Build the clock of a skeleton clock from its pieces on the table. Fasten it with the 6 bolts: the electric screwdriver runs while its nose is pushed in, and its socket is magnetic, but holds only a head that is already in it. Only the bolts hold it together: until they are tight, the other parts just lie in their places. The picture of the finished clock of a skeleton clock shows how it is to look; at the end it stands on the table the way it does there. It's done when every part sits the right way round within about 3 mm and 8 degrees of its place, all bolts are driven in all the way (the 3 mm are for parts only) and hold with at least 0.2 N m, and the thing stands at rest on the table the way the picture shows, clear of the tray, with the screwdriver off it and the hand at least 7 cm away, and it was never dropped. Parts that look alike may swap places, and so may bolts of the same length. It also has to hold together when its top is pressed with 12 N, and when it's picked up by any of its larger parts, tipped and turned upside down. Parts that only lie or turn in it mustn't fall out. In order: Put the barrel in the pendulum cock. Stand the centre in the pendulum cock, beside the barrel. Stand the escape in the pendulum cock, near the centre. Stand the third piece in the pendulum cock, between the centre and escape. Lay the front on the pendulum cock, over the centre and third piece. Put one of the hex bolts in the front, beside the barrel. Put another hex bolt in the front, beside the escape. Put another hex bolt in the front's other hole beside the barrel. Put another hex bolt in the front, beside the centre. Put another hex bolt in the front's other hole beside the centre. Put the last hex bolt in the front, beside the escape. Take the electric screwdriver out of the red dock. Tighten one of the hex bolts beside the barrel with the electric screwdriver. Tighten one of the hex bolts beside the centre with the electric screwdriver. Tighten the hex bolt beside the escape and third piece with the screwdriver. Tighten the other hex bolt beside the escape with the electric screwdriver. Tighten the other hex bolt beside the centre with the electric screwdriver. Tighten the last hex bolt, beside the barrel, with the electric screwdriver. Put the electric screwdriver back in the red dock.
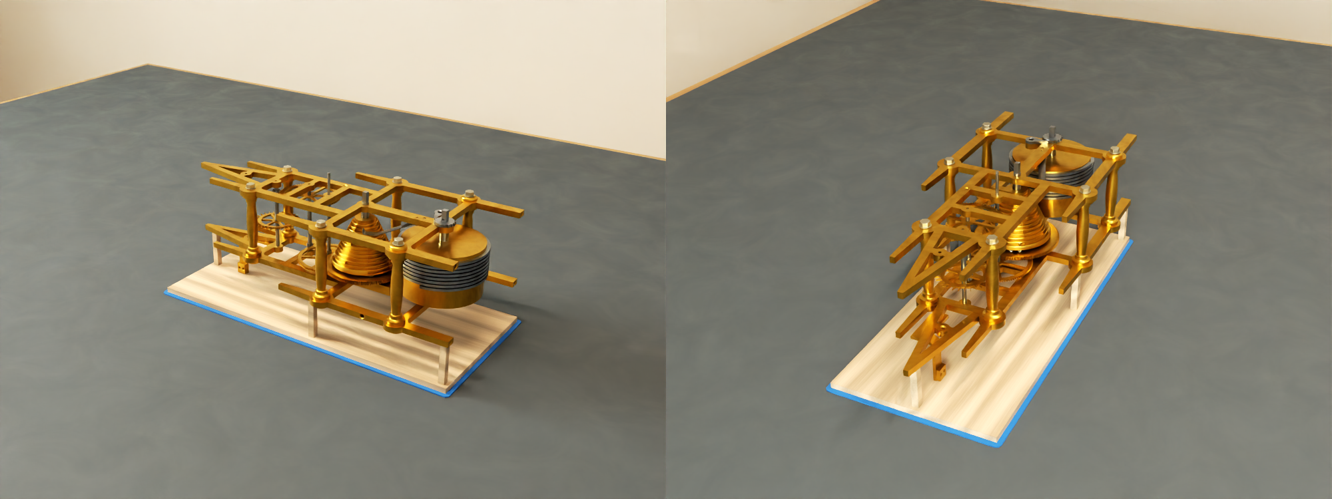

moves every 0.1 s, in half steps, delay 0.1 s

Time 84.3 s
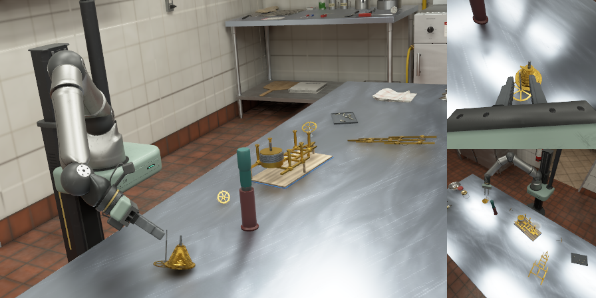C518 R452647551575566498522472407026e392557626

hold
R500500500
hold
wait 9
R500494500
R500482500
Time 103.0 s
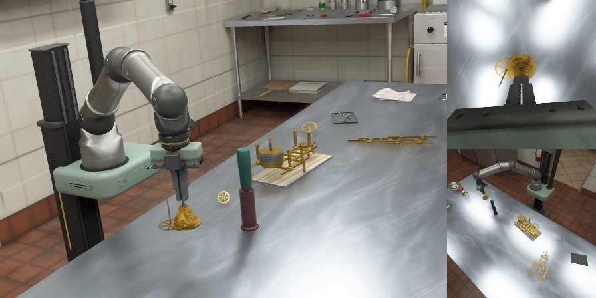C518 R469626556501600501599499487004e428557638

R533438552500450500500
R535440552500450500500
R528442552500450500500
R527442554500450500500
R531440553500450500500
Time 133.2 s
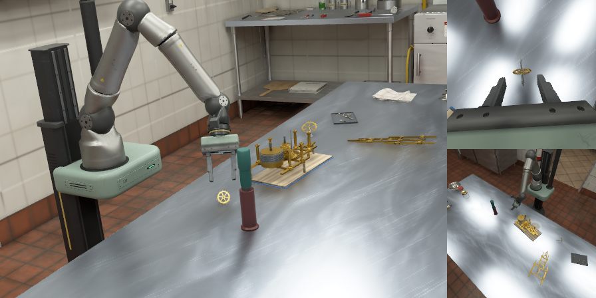C518 R488653639499585447400500502056e433533681

R500528483
R498542475e526522476
R499544477
R499534484
R499520490
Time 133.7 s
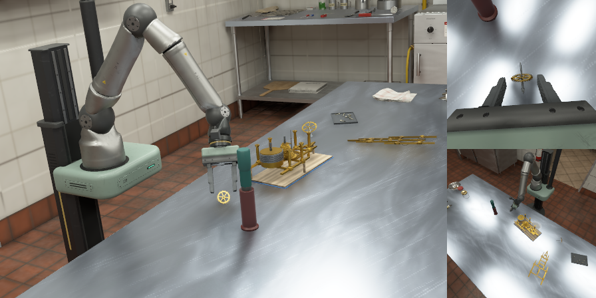C518 R488662634499585447400500502056e439538676

R499512492
R501504496
R501502497
hold
R500502500500500500460
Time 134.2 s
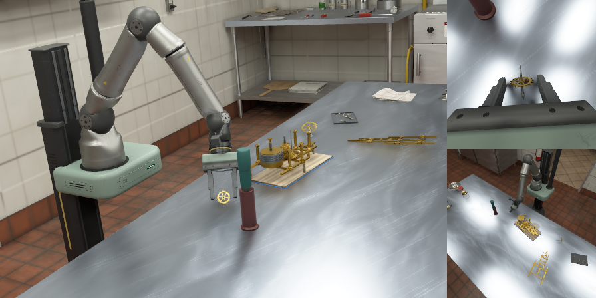C518 R487665632499585447400500502056e440539676

R500500500500500500460
R500500500500500500490
R500500500500500500490
R500500500500500500490
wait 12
R500496500
R500486500
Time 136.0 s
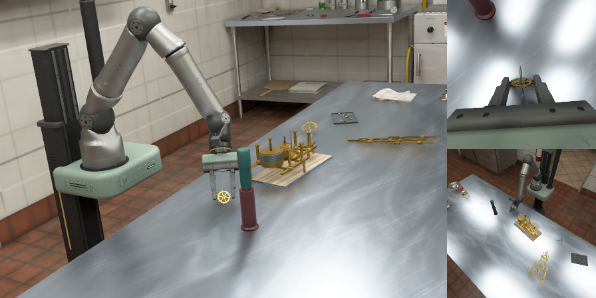C518 R488665632499585447400500502043e440539676

R500472500
R499456498
R499452498
R500464500
R501480502
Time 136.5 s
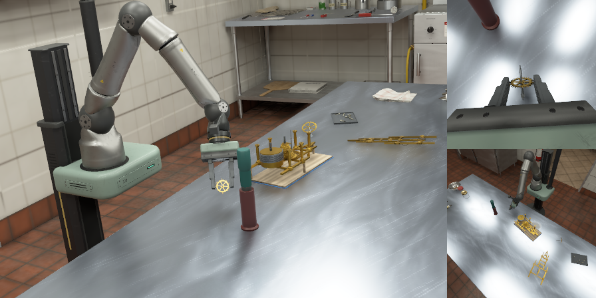C518 R487655632499585447400500501043e433534678

hold
R500498500
hold
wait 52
R500500500500502500500
R500500500504504499500
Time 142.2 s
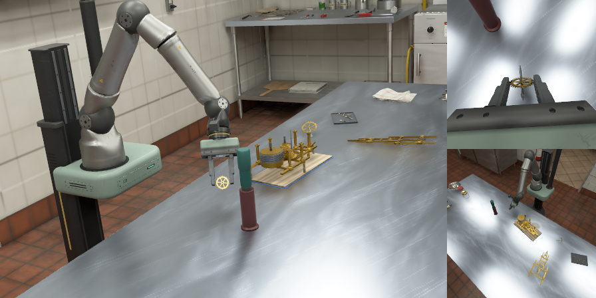C518 R487654632499585447400500502043e433533678

R501502502510506499500
R501504504518510496500
R502506506526514495500
R502506506532518493500
R505508509535522492500
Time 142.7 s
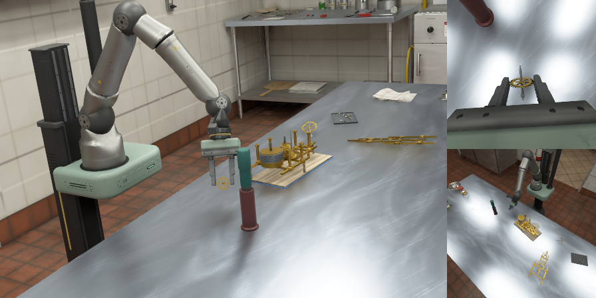C518 R488655633497594467401502516043e430534672

R505508509540524493500
R505506509540524493500
R505506509538522489500
R508506510538522487500
R507506508537524485500
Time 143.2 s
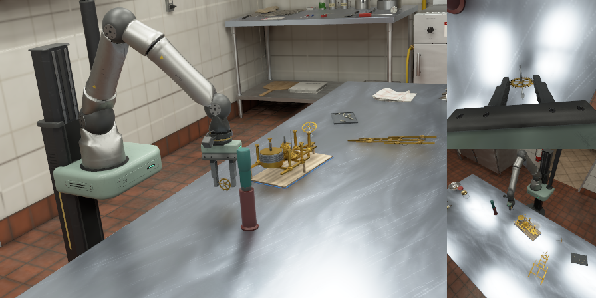C518 R490657636501600500407501536043e424538657

R509504508536524481500
R509504508535522479500
R511504507535522479500
R511502507535524479500
R510502505533522480500
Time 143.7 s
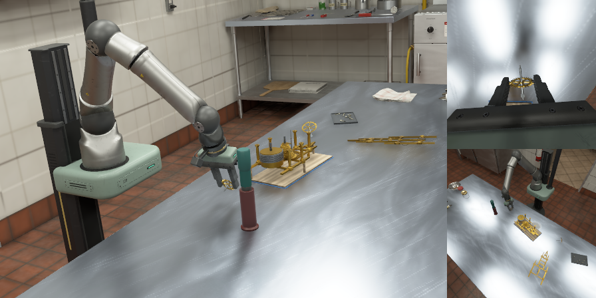C518 R492657638522593530417502556043e413544642

R508510504528518482500
R507518502521514487500
R503528503511508494500
R501534502
R501526502
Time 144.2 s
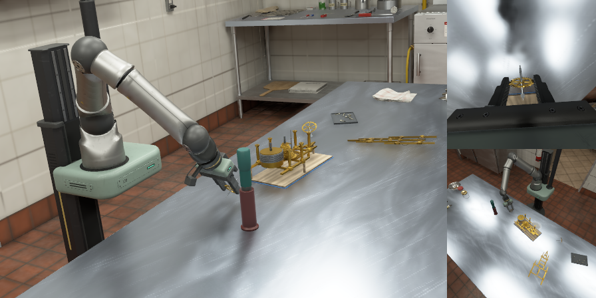C518 R494663639535585541424500565043e408553632

R500514500
R500506500
R500502500500500500500
hold
hold
hold
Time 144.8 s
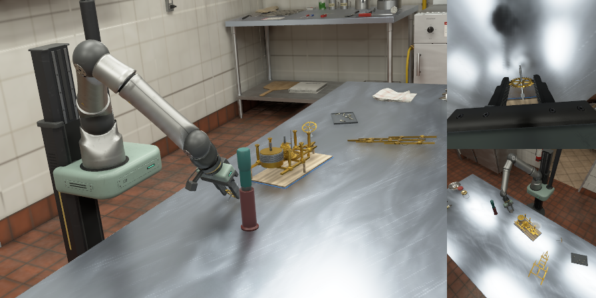C518 R494665639535585540424500565043e409554631

hold
R498500501500500500514
R498500501500500500513
R500500500
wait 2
R497490497
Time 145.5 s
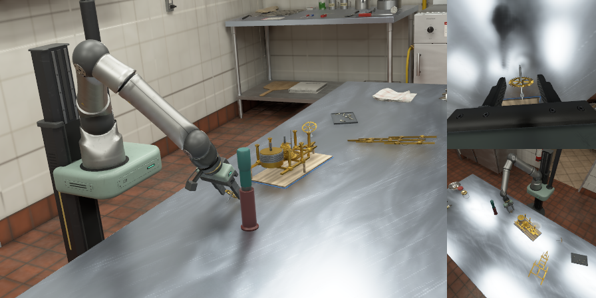C518 R494665639535585540424500565056e408554631

R493478492
R488462485
R485450480
R487454486
R490466491
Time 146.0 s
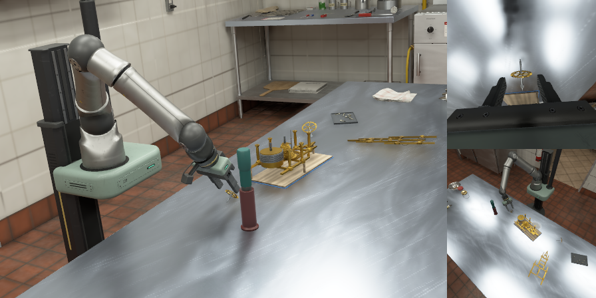C518 R491656635535585540424500565056e403548635

R496484495
R499494498
hold
R500500500
hold
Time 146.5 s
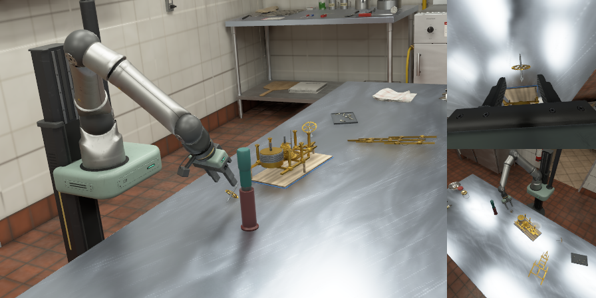C518 R490653635535585540424500565056e403547636

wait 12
R500500500500500500462
R501498504497500503500
R504496507491500510500
R511496513479500518500
R517494518470500525500
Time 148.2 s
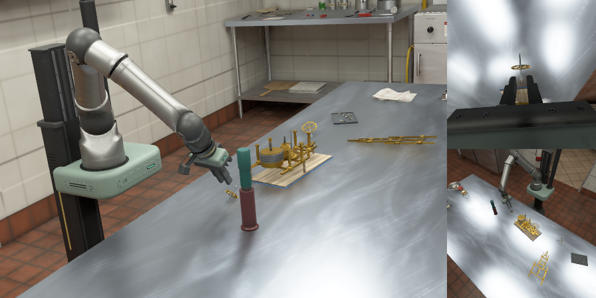C518 R491652635530588536424500565018e408543641

R520496521463500534500
R520500521455500541500
R520498523451500542500
R518496521451500542500
R519496519450500540500
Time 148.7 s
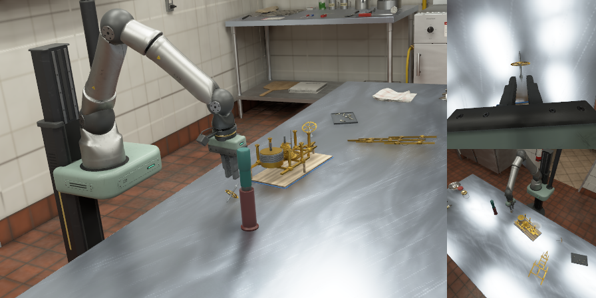C518 R496651641498600499424499565018e431537665

R520494521450500540500
R520492523456500538500
R518494521462500532500
R512496515472502524500
R508498510482500515500
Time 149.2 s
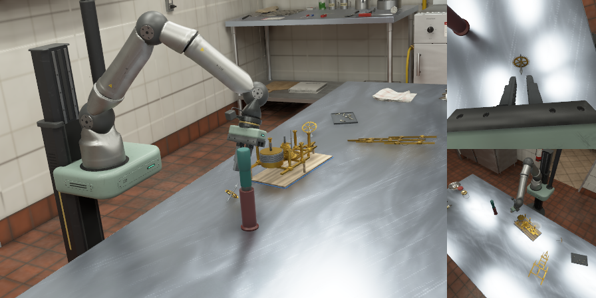C518 R501650647465585460425500566018e450545680

R505500502492500507500
hold
hold
hold
hold
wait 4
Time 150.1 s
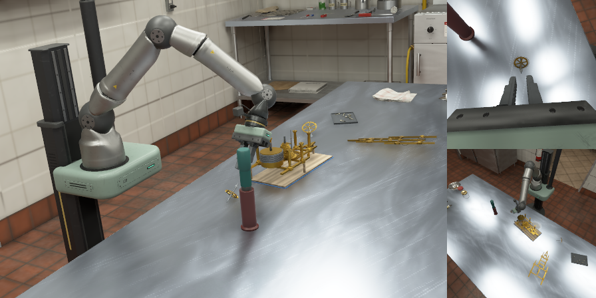C518 R502650648462582457425500566018e452547681

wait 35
R500502500
R497508497
R491516492
R486530484498502501500
R483542476
R484540478500502500500
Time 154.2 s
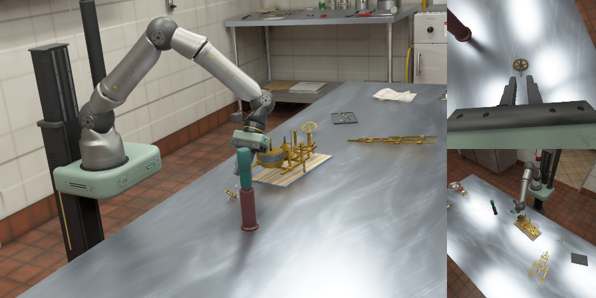C518 R499656644461582457425500567018e453549679

R486530484
R490520489
R494510494
R497504497
hold
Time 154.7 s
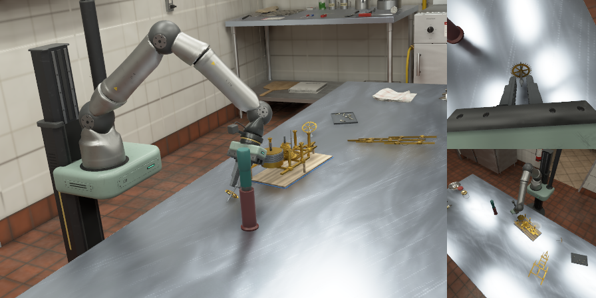C518 R497661641461582457426500567018e454550678

R502502499
R502502499500500500482
R500500500
hold
hold
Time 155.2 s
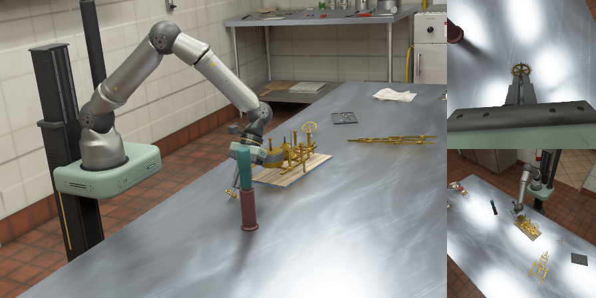C518 R497661641461582457426500567006e454551678

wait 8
R501496502
R501488502
R501476504
R504466505
R504458505
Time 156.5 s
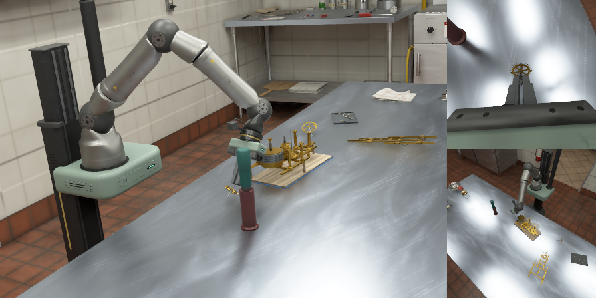C518 R497656642461582457426500567006e452548679

R504450505
R502452506
R503464503
R503480501
R500492500
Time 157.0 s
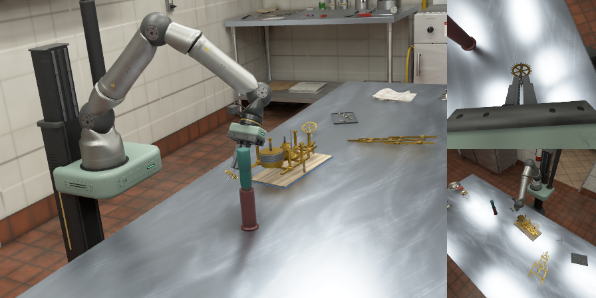C518 R498646643461582457426500567006e448544680

R500498500
hold
hold
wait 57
R504494505502504499500
R511486513503508497500
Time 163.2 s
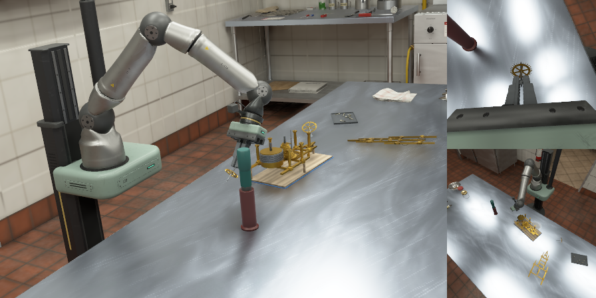C518 R498645643461582458426500567006e448544680

R521472524507514489500
R530460538509522484500
R540446550512528481500
R552440558516532480500e490494497
R556436563518536477500
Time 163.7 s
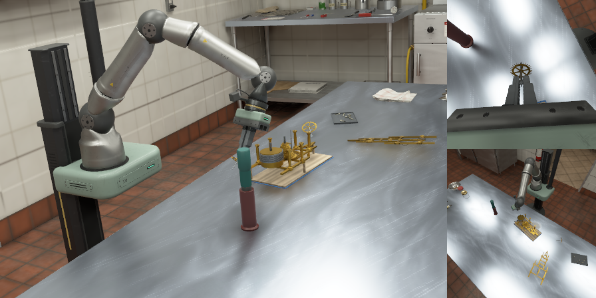C518 R506635653466590472440502580006e446542681

R556438563517538475500
R557446567514536474500
R556460565514536472500
R558472565511538471500
R560478564507538470500
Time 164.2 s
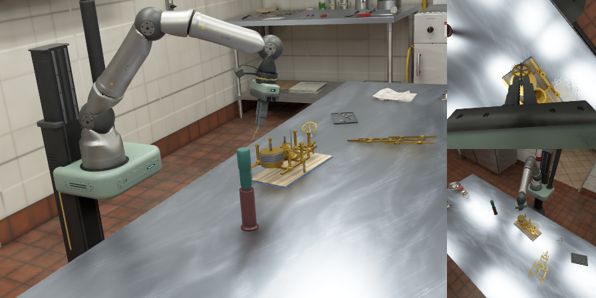C518 R523620673486599496476500597006e444539684

R559486562504538469500
R559488560502536470500
R558492558500536468500
R560496558498538469500
R559502556496538470500
